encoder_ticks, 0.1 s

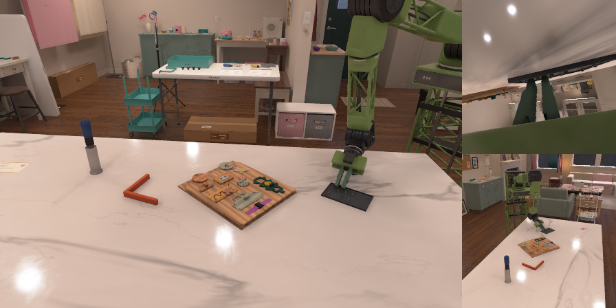R joints 3 72 121 157 70 -6, 856 52 10, 77 33 -54, -39 92 0, 11. Torso joints 816. Base. Camera 1653 574 593, -49 -74 -45, -83 55 0
2077,2873,3424,3839,2840,1979,11,816,0,0,2048

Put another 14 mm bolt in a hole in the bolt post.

2077,2874,3423,3839,2840,1979,0,816,0,0,2048
